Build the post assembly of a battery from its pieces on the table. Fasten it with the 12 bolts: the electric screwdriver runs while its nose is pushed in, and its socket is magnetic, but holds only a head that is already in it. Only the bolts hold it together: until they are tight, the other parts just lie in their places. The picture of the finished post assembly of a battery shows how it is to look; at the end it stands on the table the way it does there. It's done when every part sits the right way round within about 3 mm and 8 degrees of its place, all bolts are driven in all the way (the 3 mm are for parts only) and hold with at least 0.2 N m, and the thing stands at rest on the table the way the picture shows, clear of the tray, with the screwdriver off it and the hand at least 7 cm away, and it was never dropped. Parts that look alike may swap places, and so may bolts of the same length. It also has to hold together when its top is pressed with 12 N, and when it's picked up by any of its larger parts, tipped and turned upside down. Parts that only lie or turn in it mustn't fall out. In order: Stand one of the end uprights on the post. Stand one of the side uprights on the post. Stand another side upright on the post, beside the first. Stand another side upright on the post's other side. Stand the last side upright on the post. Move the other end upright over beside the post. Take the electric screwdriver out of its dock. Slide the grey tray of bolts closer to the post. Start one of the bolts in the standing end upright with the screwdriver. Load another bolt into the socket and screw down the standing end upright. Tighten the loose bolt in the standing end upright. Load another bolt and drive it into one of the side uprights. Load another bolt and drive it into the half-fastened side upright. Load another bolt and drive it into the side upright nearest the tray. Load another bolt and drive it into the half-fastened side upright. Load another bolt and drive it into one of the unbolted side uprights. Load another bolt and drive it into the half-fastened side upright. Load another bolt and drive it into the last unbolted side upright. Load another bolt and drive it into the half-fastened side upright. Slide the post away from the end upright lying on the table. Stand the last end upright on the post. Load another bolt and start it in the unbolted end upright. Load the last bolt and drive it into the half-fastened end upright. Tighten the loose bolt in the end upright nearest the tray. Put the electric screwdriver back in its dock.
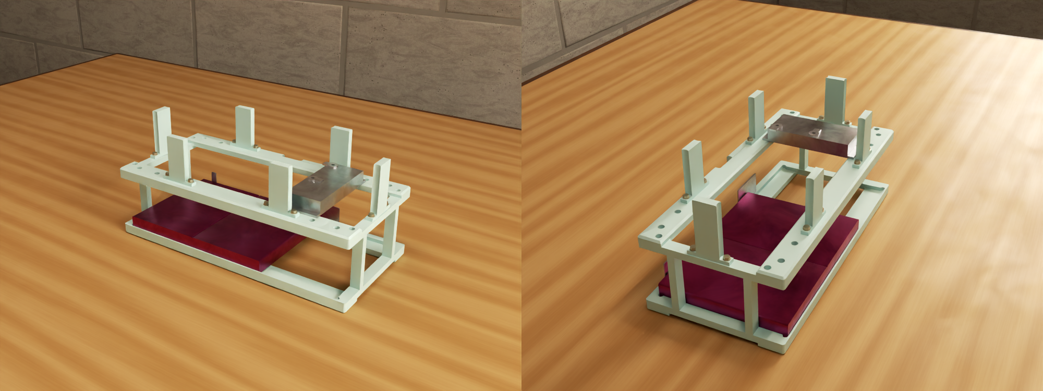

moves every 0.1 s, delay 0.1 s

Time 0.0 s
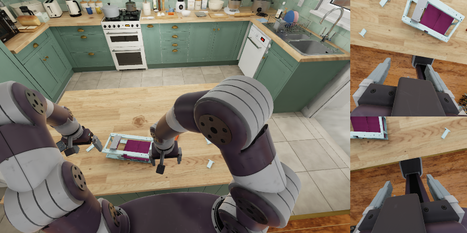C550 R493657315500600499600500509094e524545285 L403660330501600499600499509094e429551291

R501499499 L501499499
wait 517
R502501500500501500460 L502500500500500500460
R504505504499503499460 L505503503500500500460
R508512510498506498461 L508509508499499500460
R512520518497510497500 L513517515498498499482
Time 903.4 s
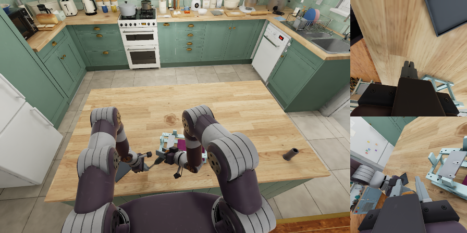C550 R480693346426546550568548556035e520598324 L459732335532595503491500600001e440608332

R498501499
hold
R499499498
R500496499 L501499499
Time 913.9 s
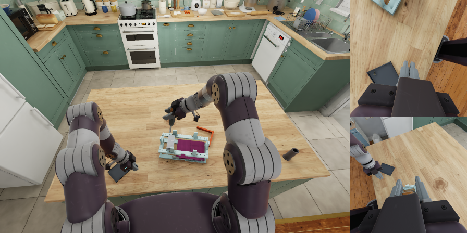C550 R487654379430569520521493598035e537564320 L444720331531595498516493402006e429596325

R473515517494515496500 L492493497513543499500
R470517518494519497500 L492492497514543499500
R475522510495517498500 L492492497514543499500
R483527497497512499500 L493492496514543499500
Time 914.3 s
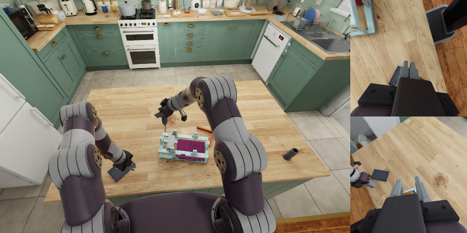C550 R474662388441575529544500590035e525572323 L440717330530595498446516417006e426593321

R492523491498506499500 L493492496514543499500e494494496
R499515492 L493491496515543499500
R502507496500501500500 L493491497515543499500
R502503497 L493492497515543500500
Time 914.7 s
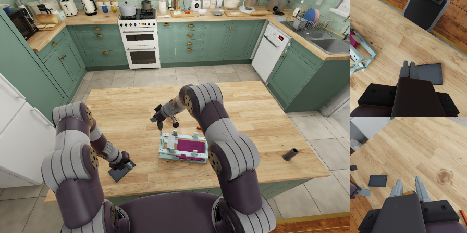C550 R471671387444577532551501586035e522576324 L437715330531595499411528464006e424591319

L493492497515543500500
L493491496514542500500
L492491497515542500500
L492491497515543499500
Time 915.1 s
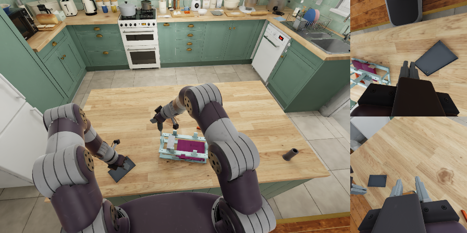C550 R471672386444576532551501586035e522577324 L434711329530595500409529531006e423588315

R502498498500500499500 L492491497515543499500
L492491496515542500500
L492491496515540500500
L492492497514537500500
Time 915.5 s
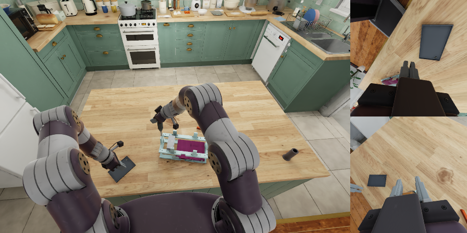C550 R471672386445577532551501586035e522576324 L430708328531595502448515584006e421586310

L495494498510527500500
L498496498506517500500
R501499499 L499497499503508500500
L500499499501503500500
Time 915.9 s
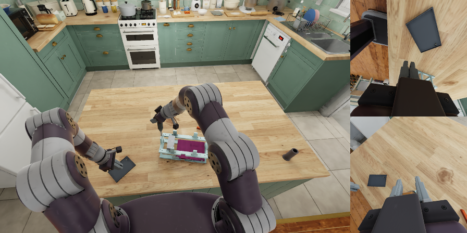C550 R471672386445577532551501586035e522576324 L427705327532595503488501599006e420585306

hold
hold
hold
hold
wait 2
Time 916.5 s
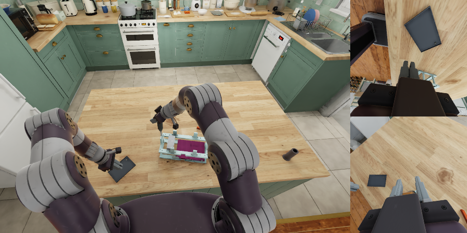C550 R471672387445577532551501586035e521577324 L427705327532595503491500600006e419585306

hold
hold
hold
hold
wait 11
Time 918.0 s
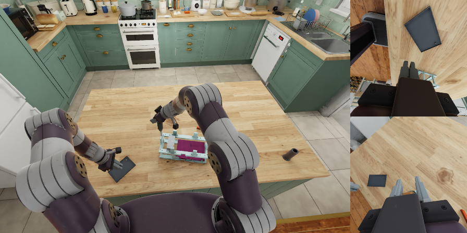C550 R471672387445577532551501586035e521577324 L427705327533595503491500600006e419585306

hold
hold
hold
hold
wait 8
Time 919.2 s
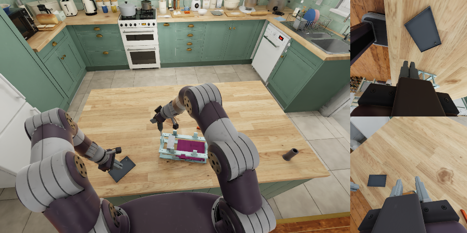C550 R471672387445577532551501586035e521577324 L427705327533595503491500600006e419585306

hold
hold
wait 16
R502498498
R502499496
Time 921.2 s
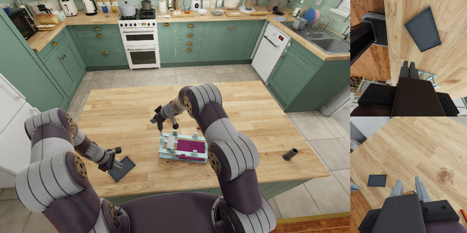C550 R471672387445577532551501586035e521577324 L427705327533595503491500600006e419585306

R502500495
R502500495
R502501496
R502501497
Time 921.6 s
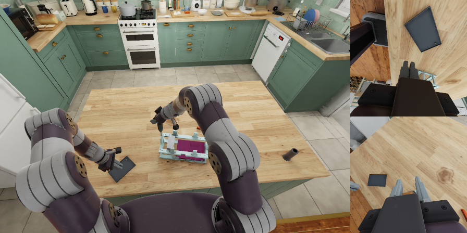C550 R471673385445577532552501586035e521577324 L427705327533595503491500600006e419585306

R501501498
R501501499
hold
R502500498
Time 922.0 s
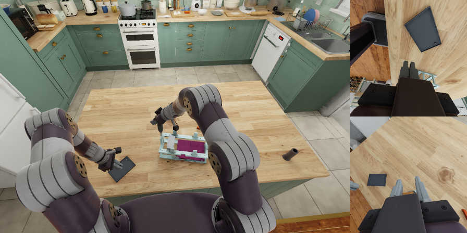C550 R471674385445577532551501586035e521577324 L427705327533595503491500600006e419585306

hold
R502500498
hold
R501500498
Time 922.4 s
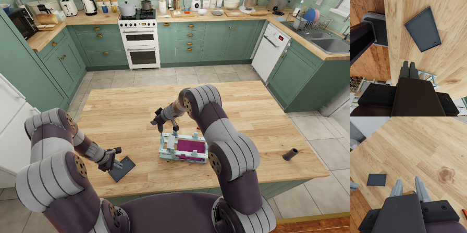C550 R471675385445577532551501586035e521578324 L427705327532595503491500600006e419585306

R501500498
hold
R502500499
hold
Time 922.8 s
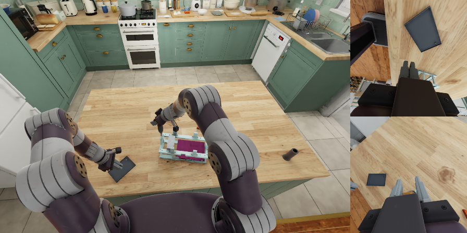C550 R471676385445577532551501586035e521578324 L427705327533595503491500600006e419585306

R501500498
hold
R501499498
R502500498
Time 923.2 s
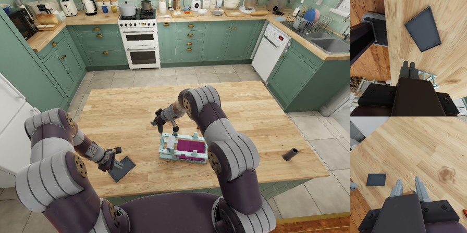C550 R471676385445577532552501586035e521579325 L427705327532595503491500600006e419585306

hold
R501498499
R501498499
hold
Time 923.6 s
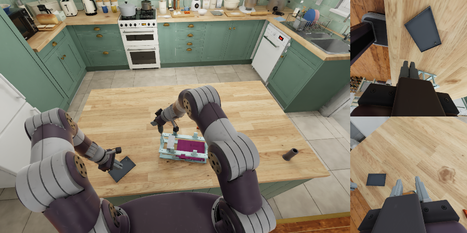C550 R471676385445577532551501586035e521579325 L427705327532595503491500600006e419585306

hold
hold
hold
hold
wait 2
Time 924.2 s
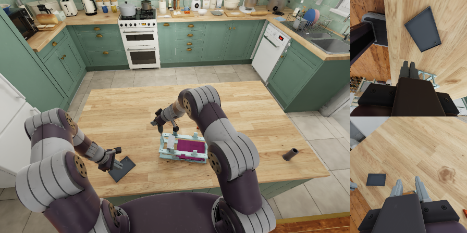C550 R471676385445577532551501586035e521579325 L427705327533595503491500600006e419585306

hold
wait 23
R501499499
hold
hold
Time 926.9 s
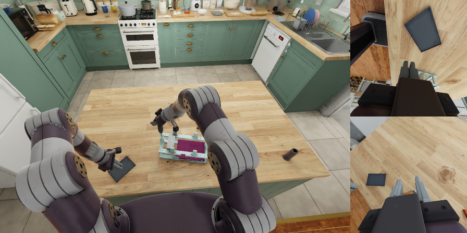C550 R471676385445577532551501586035e521579325 L427705327532595503491500600006e419585306

hold
R501499499
R501500499
hold
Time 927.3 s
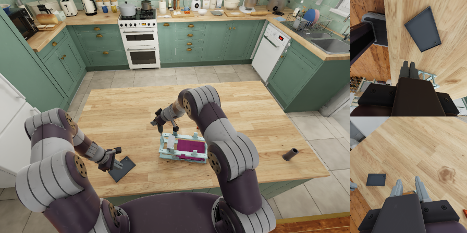C550 R471676385445577532551501586035e521579325 L427705327532595503491500600006e419585306

R501498499
hold
hold
R502498498
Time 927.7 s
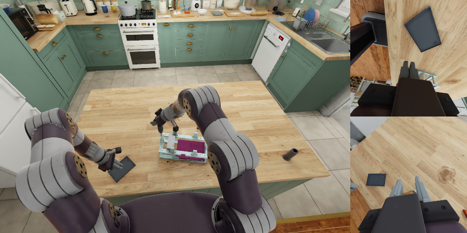C550 R471676385445577532551501586035e521579325 L427705327533595503491500600006e419585306

hold
hold
hold
hold
hold
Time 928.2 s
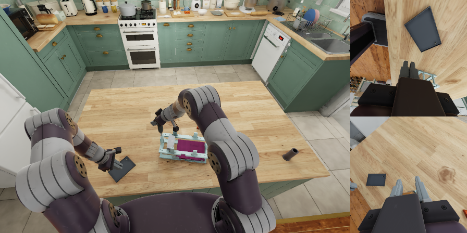C550 R471676385445577532551501586035e521579325 L427705327533595503491500600006e419585306

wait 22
R501500498
R501501498
R501502498
hold
R502502499
hold
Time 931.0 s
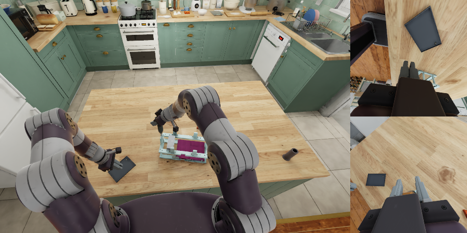C550 R471677386445577533552501586035e521579325 L427705327532595503491500600006e419585307

R502502499
hold
R501502498
hold
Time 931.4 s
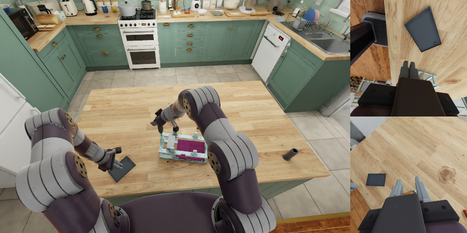C550 R471677386445577532551501586035e521580325 L427705327533595503491500600006e419585307

hold
hold
hold
R502501499
